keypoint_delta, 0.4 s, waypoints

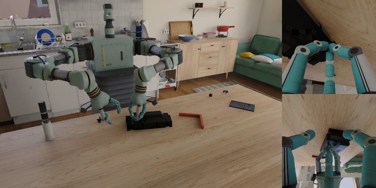R -152 512 872, 41 89 19, 5 -23 97, 64, tips 0 -40 147, 35 20 147, -35 20 147. L -29 555 923, -15 98 -11, 6 -10 -99, 3, tips 0 7 145, 10 -3 145, -11 -3 147. Base. Camera 625, 0 41 91, 100 1 0

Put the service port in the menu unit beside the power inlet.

R500500500500501496500499504t500500500i500500500m500500500 L499503501500501504501500495t500499500i495500499m510503495 B500500500
